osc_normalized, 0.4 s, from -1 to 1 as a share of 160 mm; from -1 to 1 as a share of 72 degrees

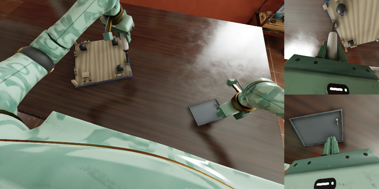R 393 -269 790, 1 1 -100, 61 -79 0, 3. L 561 228 938, 31 -5 -95, 17 99 0, 30. Base. Camera 137 18 1321, 42 13 -90, 29 -96 0

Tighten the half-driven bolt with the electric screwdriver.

[0.000, 0.000, 0.000, 0.000, 0.000, 0.000, 0.90, 0.001, 0.001, -0.003, 0.000, 0.000, 0.000, 1.00, 0.000, 0.000, 0.000]
